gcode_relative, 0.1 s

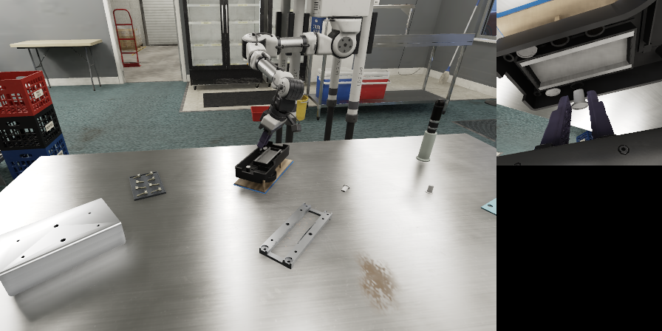R 542 -366 88, -24 -34 -91, 80 -60 1, 22. Base. Camera 1506 -524 520, -88 10 -47, 11 99 -1

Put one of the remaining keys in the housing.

G91 G1 X0.0 Y-0.1 Z-2.6 A0.0 B0.0 C0.0 S19.5
